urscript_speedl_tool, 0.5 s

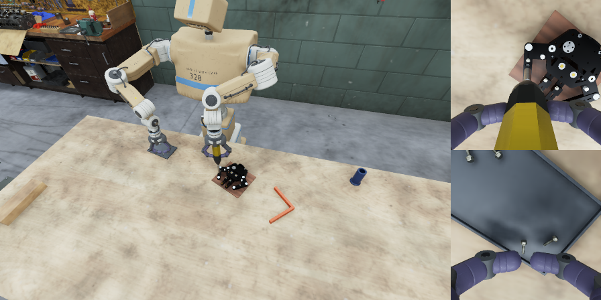R -391 896 817, 0 100 0, 100 0 9, 7, tips 0 -12 130, 0 11 130. L -73 758 655, -1 100 -1, 100 1 -2, 28, tips 0 23 130, 0 -21 130. Base. Camera 916, -3 73 68, 100 5 0

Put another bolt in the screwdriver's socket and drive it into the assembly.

speedl(in_tool([0.000, 0.000, 0.000, 0.00, 0.00, 0.00]), a=5) # right
rq_move(240) # right
set_thumb([0.000, 0.000, 0.000]) # right
set_index([0.000, 0.000, 0.000]) # right
speedl(in_tool([0.001, -0.001, 0.011, 0.00, 0.00, 0.00]), a=5) # left
rq_move(229) # left
set_thumb([0.000, 0.001, 0.003]) # left
set_index([0.000, 0.000, 0.000]) # left
set_base([0.000, 0.000, 0.000])
